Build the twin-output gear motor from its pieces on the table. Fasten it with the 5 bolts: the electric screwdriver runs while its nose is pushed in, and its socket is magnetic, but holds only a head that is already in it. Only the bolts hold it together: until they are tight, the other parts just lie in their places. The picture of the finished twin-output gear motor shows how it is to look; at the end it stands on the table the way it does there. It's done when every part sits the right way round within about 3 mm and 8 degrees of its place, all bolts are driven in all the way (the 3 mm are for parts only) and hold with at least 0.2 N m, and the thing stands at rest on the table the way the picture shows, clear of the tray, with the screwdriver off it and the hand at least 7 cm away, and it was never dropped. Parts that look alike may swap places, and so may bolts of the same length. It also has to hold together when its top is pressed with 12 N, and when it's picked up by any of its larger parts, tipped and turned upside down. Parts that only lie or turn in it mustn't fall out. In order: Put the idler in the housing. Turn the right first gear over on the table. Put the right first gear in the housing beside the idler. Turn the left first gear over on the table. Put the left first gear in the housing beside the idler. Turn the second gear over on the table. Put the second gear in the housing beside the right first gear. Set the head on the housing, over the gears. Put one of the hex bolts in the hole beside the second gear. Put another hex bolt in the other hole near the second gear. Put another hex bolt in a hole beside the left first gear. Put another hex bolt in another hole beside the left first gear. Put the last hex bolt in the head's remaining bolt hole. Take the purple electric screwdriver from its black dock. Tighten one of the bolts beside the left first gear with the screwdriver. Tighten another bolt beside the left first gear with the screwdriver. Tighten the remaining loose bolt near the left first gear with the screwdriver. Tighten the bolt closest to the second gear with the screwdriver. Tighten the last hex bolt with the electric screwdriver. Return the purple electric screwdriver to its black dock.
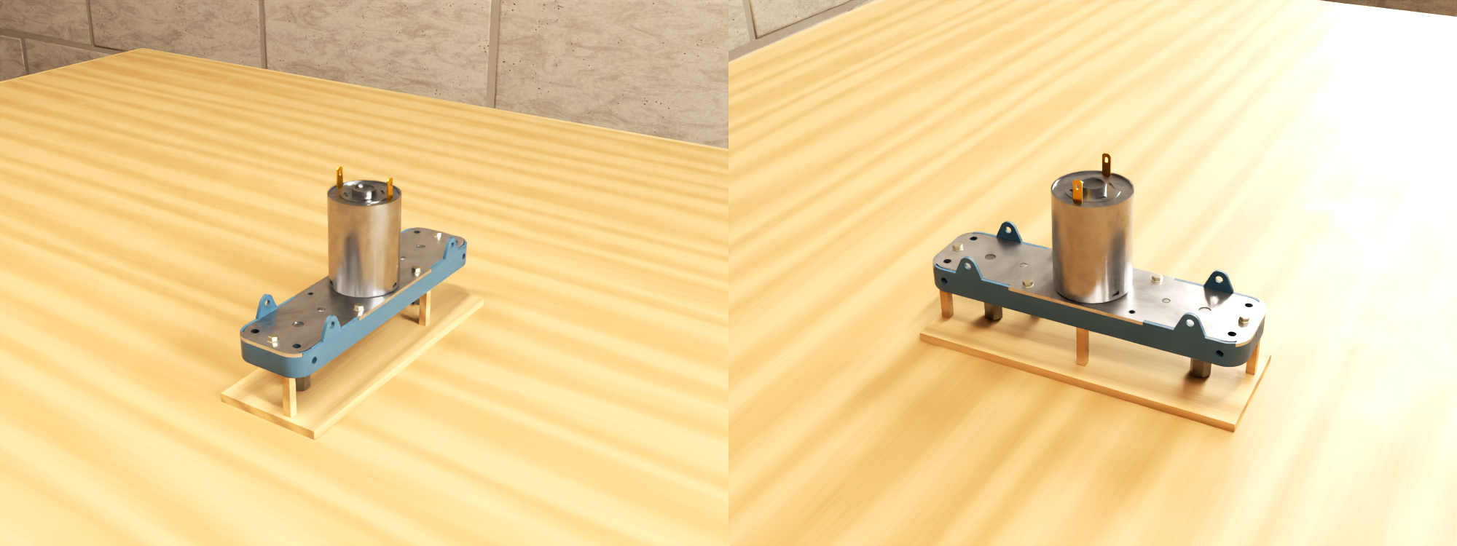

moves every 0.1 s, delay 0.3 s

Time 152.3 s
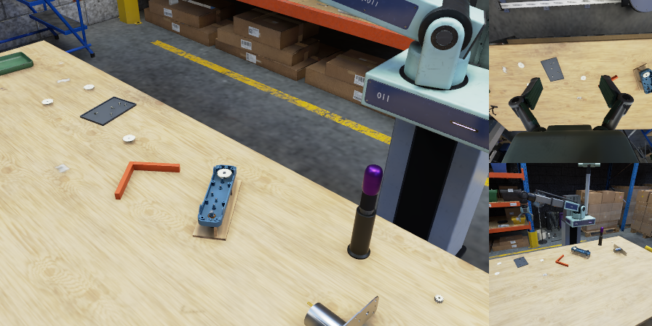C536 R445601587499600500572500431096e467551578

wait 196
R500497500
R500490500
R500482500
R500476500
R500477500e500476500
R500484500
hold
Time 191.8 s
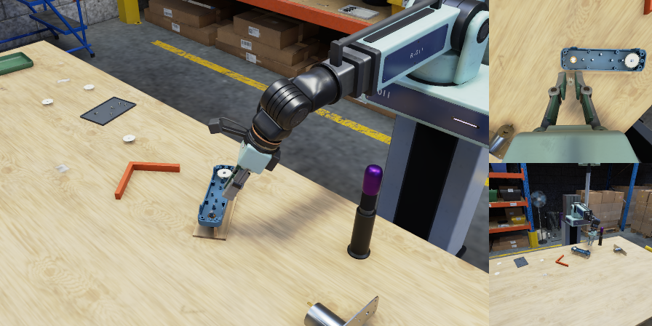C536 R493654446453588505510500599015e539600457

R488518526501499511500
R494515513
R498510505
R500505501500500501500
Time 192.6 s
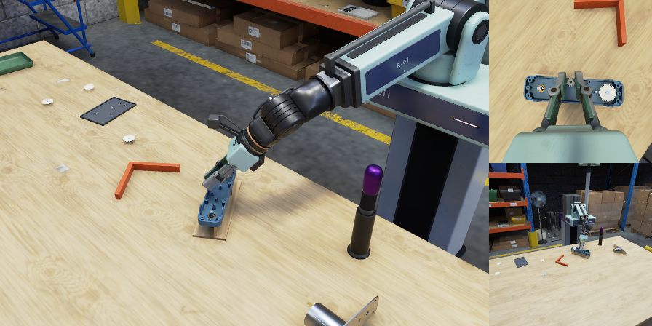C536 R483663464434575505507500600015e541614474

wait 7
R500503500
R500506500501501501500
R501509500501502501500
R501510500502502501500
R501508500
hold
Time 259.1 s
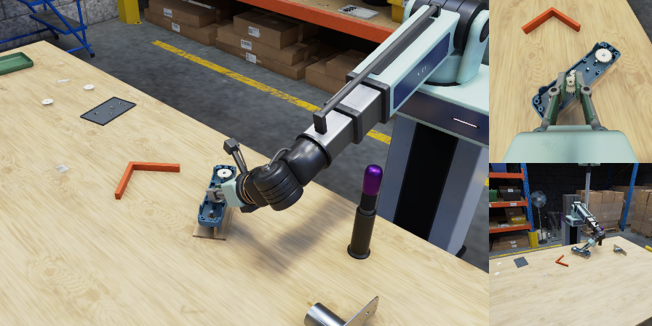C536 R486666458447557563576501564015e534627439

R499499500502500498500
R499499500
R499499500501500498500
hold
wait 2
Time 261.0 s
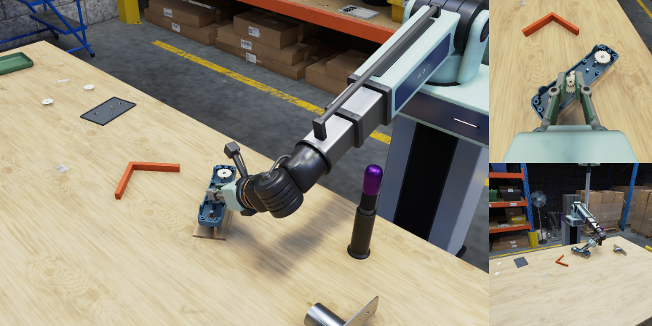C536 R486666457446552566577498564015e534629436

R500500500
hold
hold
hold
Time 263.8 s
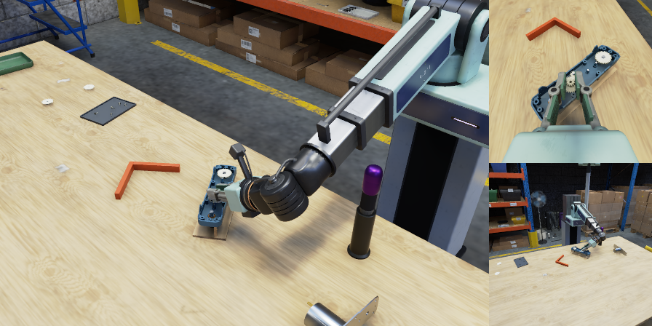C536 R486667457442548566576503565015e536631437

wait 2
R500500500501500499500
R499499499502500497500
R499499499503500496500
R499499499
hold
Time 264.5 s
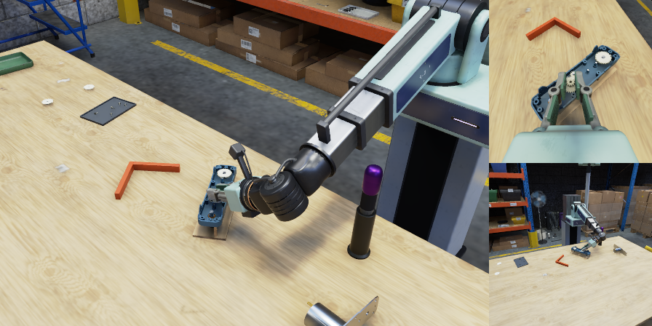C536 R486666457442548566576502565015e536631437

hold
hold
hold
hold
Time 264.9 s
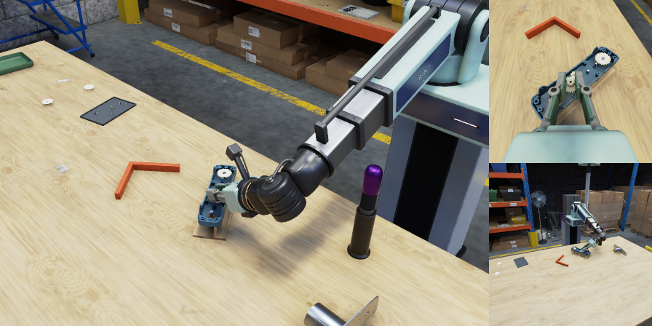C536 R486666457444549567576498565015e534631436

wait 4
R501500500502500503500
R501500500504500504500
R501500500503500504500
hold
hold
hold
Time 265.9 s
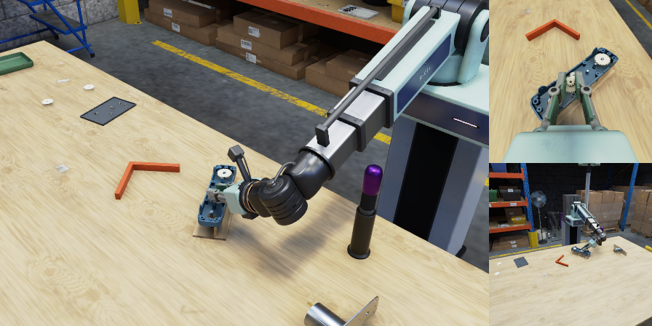C536 R486666457442545568576498565015e535633435

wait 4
R500501500
R500502500499500502500
R501502500498500504500
R501502500
hold
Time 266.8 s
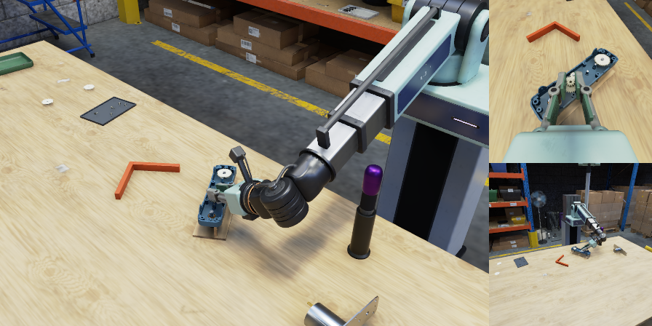C536 R486666457442544569576499565015e536633435

R500500500500500499500
hold
hold
hold
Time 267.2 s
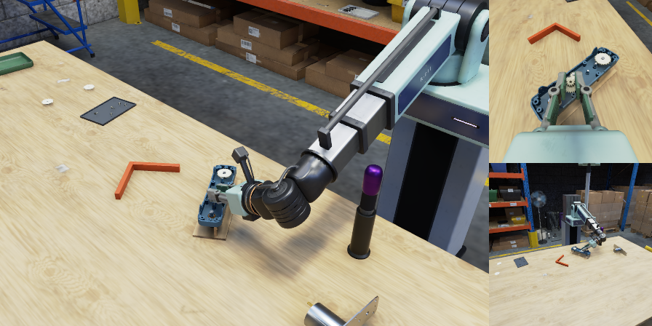C536 R487667457441543568576502565015e536634436

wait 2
R500500500501500501500
R500499500501500502500
R500499500501500502500
R500499500
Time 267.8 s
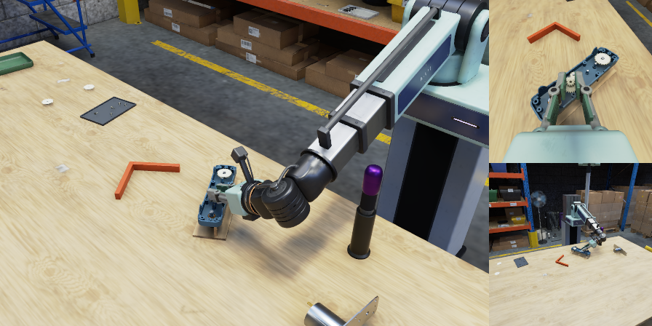C536 R487666457441544568576501565015e536633436

hold
hold
hold
hold
hold
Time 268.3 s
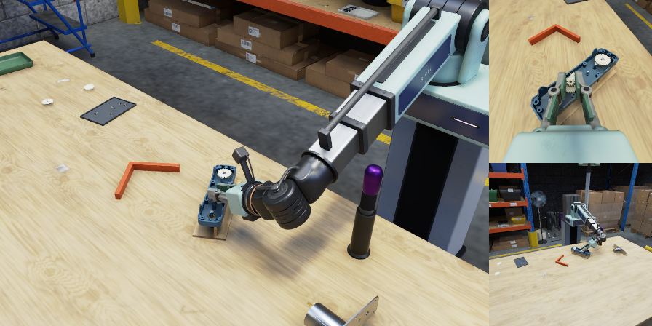C536 R487666457440542568576502565015e537634435

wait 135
R500497500
R499493500
R496486498500501500500
R491482495500503500500
R480482488500506500500
R468486482500508500500
R457494476500511500500
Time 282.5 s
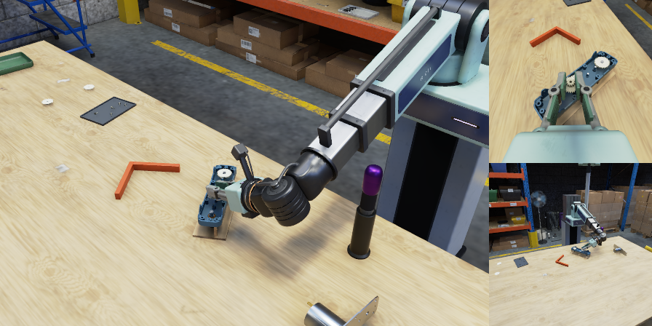C536 R486663457441542569576502565015e536632435

R450502472501513501500
R447511470501515501500
R447518469500515500500
R452525470500513500500
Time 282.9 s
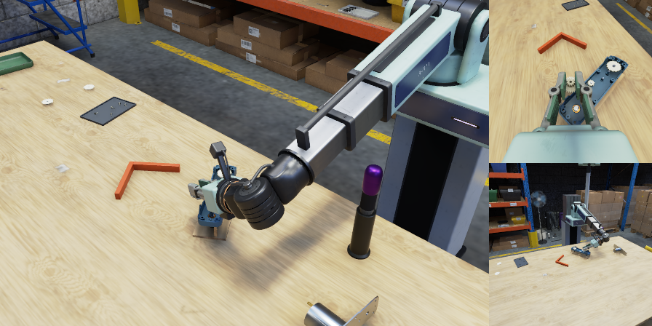C536 R475659451448542574583502556015e524628427

R457529473500511500500
R467532479500509500500
R477531485500506500500
R487526493
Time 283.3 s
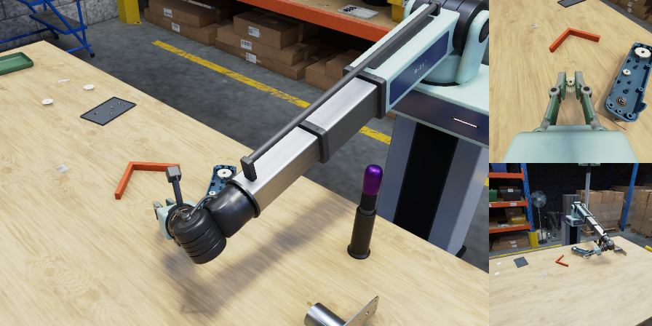C536 R457665441461542582591502542015e500634412

R494519498
hold
hold
R500501500
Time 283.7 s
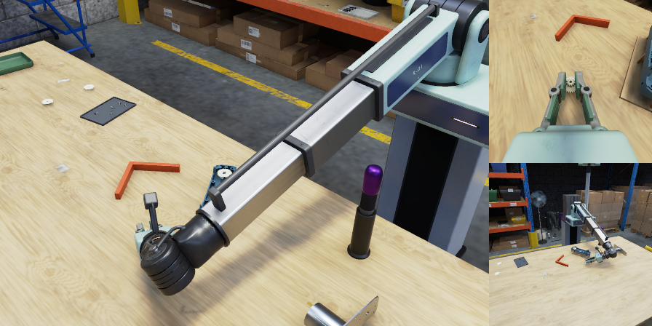C536 R450676436467541585594502535015e486645404

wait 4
R500501500
hold
R500502500
R500503500
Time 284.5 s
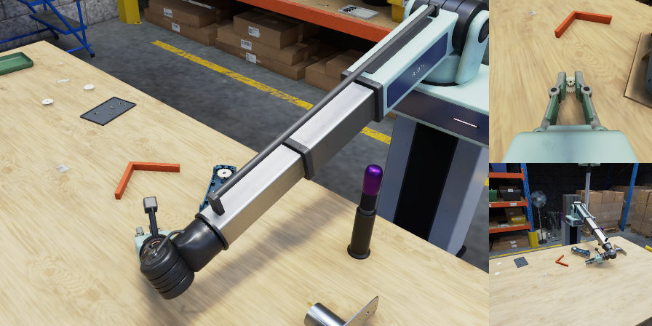C536 R449677436467542585593502536015e486646404

R500503500
R500504500
R500503500
R500503500
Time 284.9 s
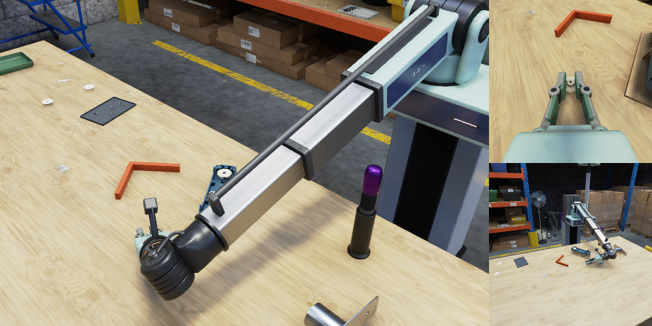C536 R449678436467541585593502536015e486647404

R500503500
R500504500
R500500500
hold
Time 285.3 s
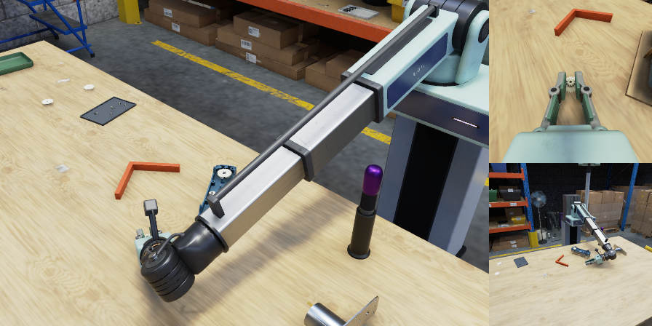C536 R449679436467541585593502536015e486648404

hold
hold
hold
hold
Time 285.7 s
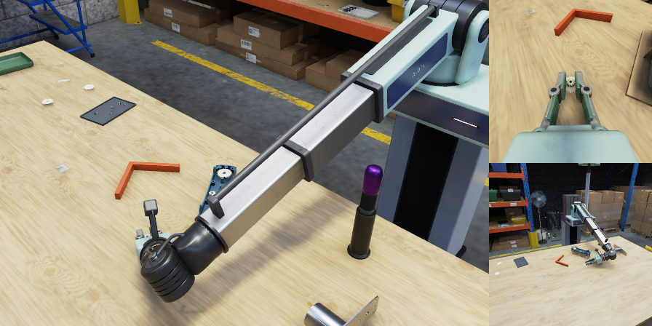C536 R449679436467541585593502536015e486648404

R500500500500500500529
R500499500
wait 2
R500499500
hold
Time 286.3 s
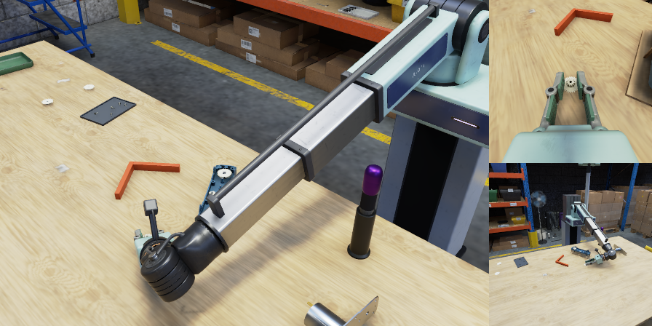C536 R449679436467542585593502536036e486647404

hold
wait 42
R500500500500499500503
R500500500499496498500
R499499501497491496496
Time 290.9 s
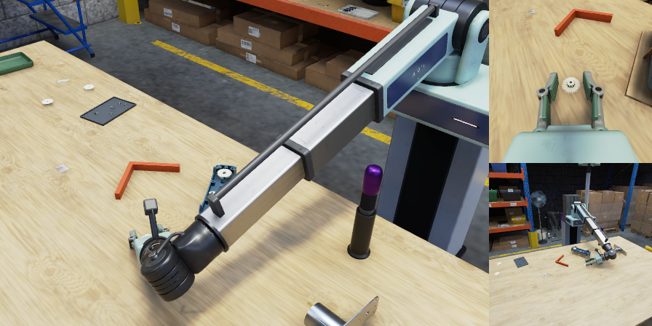C536 R449678436467541585593502536044e486647404

R499499501495486494500
R499498502494482492491
R499498502494480491500
R499498502493479491497
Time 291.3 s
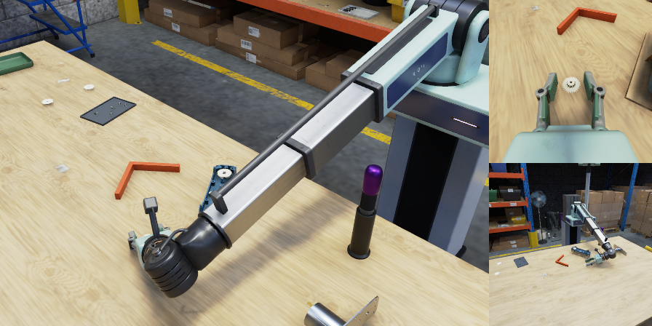C536 R449678436463544582591500541044e488646405

R499498501493479491500
R499498501493479491497
R500498501493479491500
R500498501493479491497
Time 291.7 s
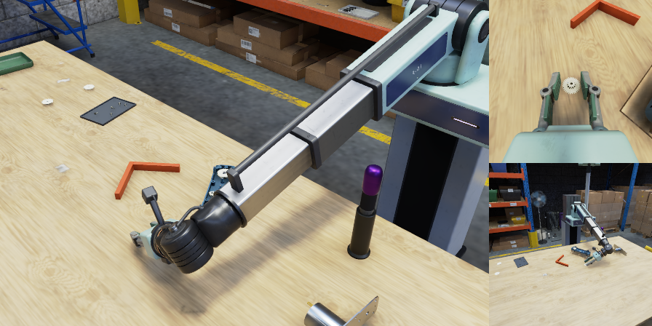C536 R449677437450554568579495561035e494641413

R500498501493479491500
R499498501493479491497
R499498501493479491500
R500497501493479491497
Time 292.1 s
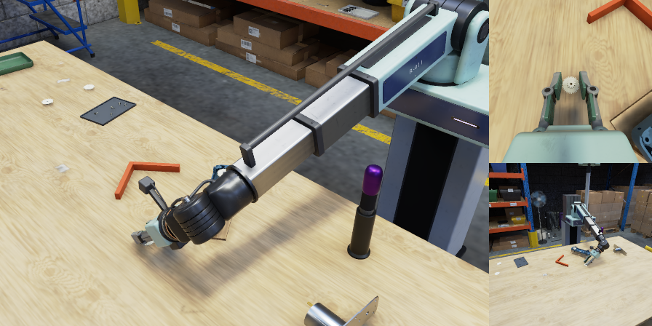C536 R449677437442566547559494581030e500633425

R500498502493479491500
R501498501493480492500
R500500501493481492500
R500502501494485494500
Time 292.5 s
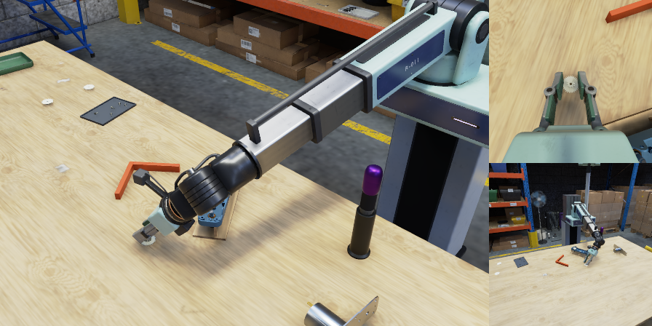C536 R448676438440574530539495592025e502628434

R500505501496490496500
R500506500498495498503
R500505500499498499503
R500503500500499500503
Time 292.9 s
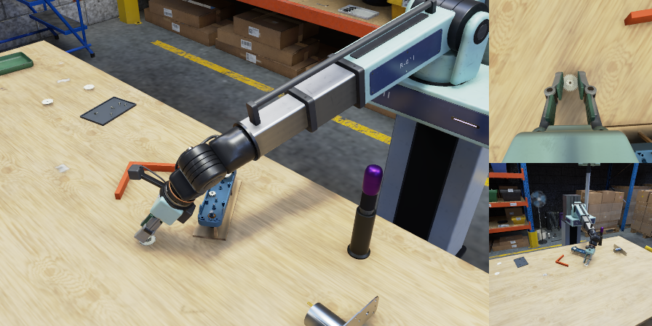C536 R448676438442581512519500598025e502625444

R500501500500500500496
hold
hold
hold
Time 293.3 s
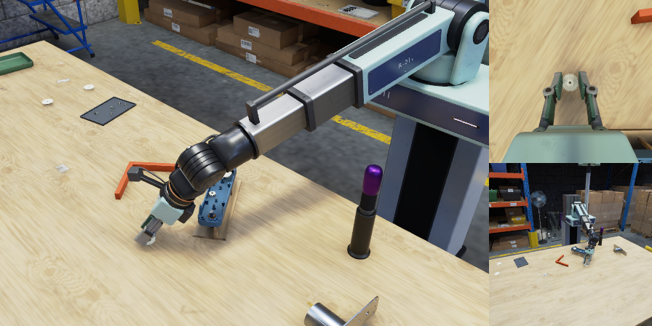C536 R448678438443582509516500599028e501625446

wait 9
R500501499
R501502499500499499500
R501503499
hold
R500503500
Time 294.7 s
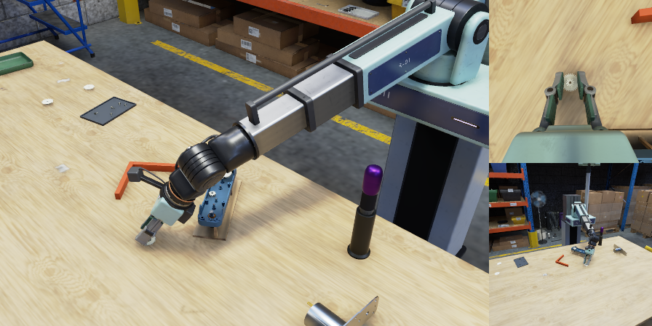C536 R449678438443582509516500599024e501626446

R500503500
R500503500
R500500500
hold
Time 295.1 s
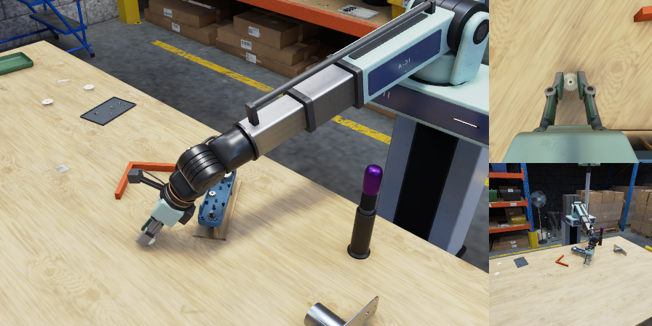C536 R449679438444582509516500599024e501626446

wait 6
R500498500
R500497500
hold
R500499500500500500485
hold
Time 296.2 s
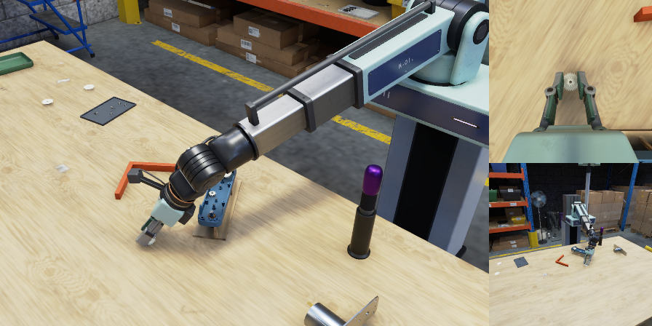C536 R449679438444582509516500599024e501626446

hold
hold
hold
hold
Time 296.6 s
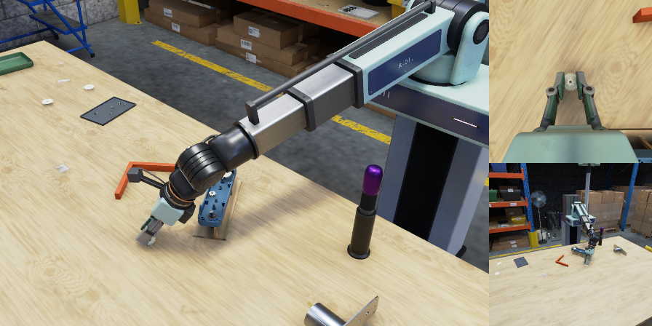C536 R449678438444582509516500599015e501625446

R500500500500500500494
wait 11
R500499500
R500495500
R501489501500501500500
R504479502500503500500
R510470505500506501500
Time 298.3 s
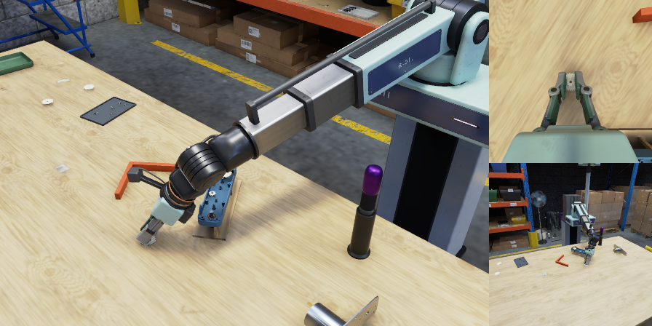C536 R449678438444582509516500599015e501625446

R518462510500510502500
R527458515500515503500
R536459521501520504500
R543464526501525504500
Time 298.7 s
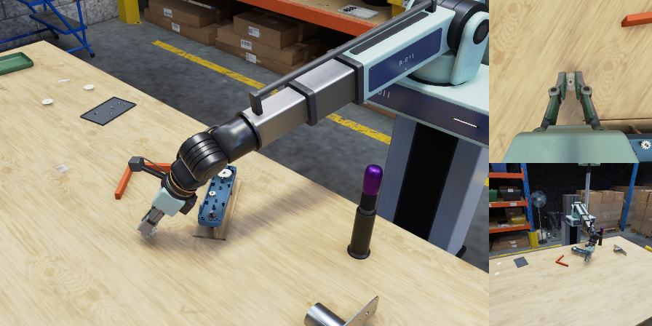C536 R451671439444582511520501598015e503620446

R549473530502528504500
R551485531502530505500
R550500530502530505500
R545513527502527504500
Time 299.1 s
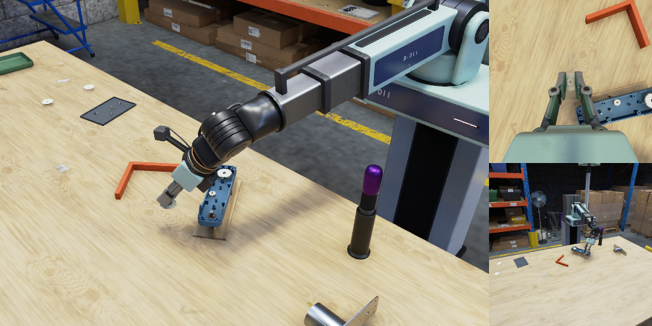C536 R463657446445580524542502591015e513610446

R536523521502522503500
R526525514502515502500
R515522508501509501500
R507515504
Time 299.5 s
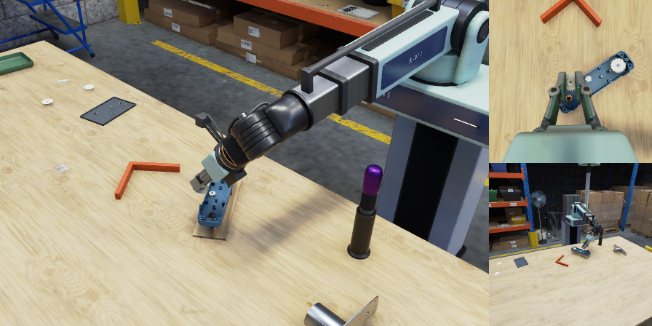C536 R480657455452576543569503572015e525609446

hold
hold
hold
hold
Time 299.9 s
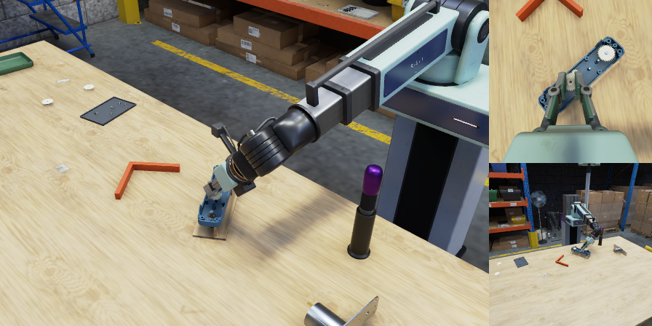C536 R485664458455575549577503564015e529616446

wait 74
R501502500
R503503500501500500500
R503504500
hold
hold
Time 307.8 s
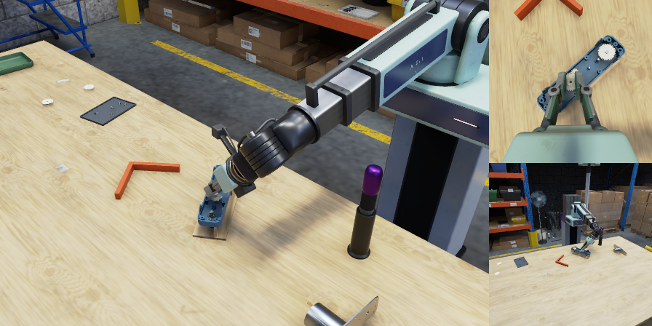C536 R485665458456575549577503564015e529617446

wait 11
R500500500501499500500
hold
R500501500500500499500
R500501500498500498500
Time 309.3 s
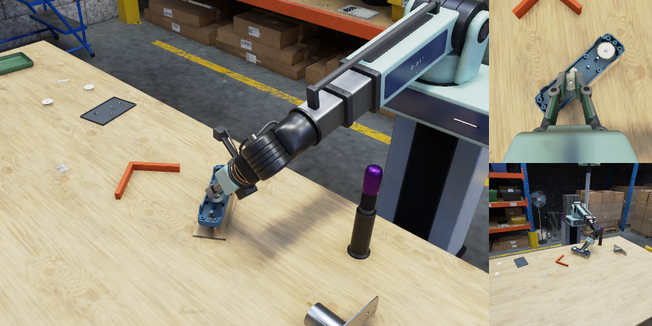C536 R486666458456575550577503564015e530618446

hold
R500501500498500498500
R500501501497500497500
R499502501495500495500
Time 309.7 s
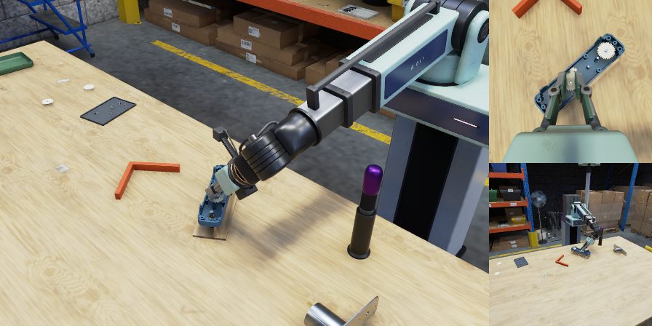C536 R486666458456575549576502565015e529618446

R499501501495500494500
R498501501497500493500
hold
hold
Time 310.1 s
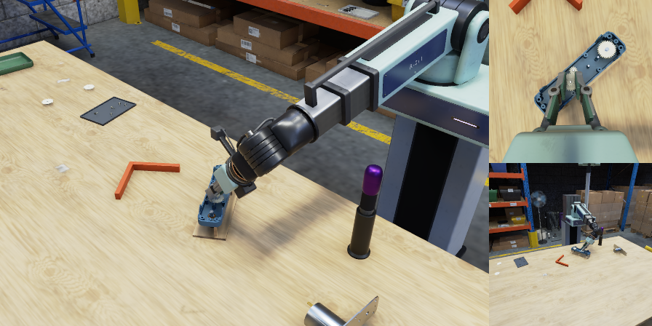C536 R486666458459578547576502565015e528616447

hold
hold
hold
hold
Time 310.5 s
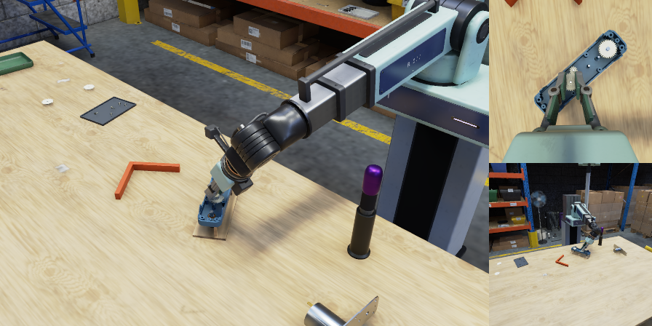C536 R485666459463582544576499565015e525615448

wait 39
R500501500499500499500
R500502500498500499500
hold
R500502500
R500502500499500500500
hold
R500500500500500500500
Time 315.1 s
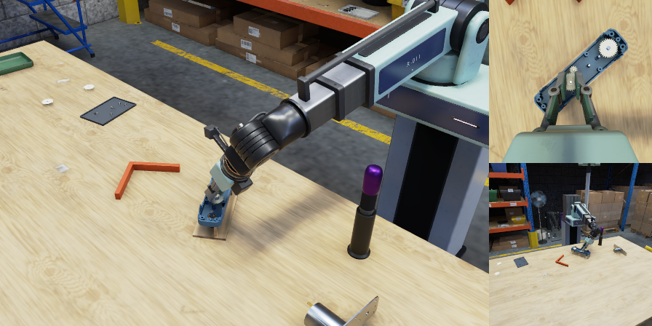C536 R485667459464583543576499565015e525615449

hold
hold
hold
hold
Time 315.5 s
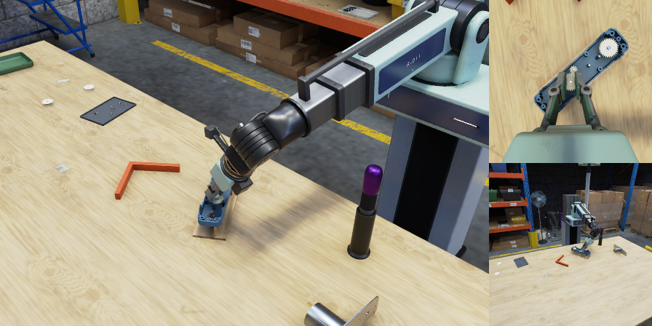C536 R485667459464583543576500565015e525615449

hold
hold
hold
hold
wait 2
